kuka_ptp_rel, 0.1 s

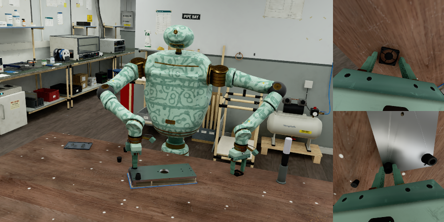R joints 77 17 -98 78 101 -88 149, 485 -75 823, -3 -1 -100, 86 52 -3, 23. L joints 77 83 -123 119 71 -56 -68, 262 411 779, 0 0 -100, 75 -67 0, 61. Torso joints 349. Base. Camera 1757 454 1515, -92 -27 -29, -30 95 5

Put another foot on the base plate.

R: GRIP(16.8)
L: PTP_REL {A1 -0.10, A2 -0.12, A3 -0.03, A4 -0.15, A5 -0.10, A6 0.17, A7 0.00}
